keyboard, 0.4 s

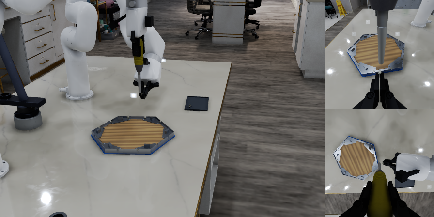R -95 338 1357, 0 100 -1, 25 1 97, 34. L -84 525 1397, -20 52 -83, -97 0 23, 2. Camera 620, -1 39 92, 100 2 0

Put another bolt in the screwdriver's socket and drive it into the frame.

R> d2 f3 w10 q1 x34 L> r1 s1 x2
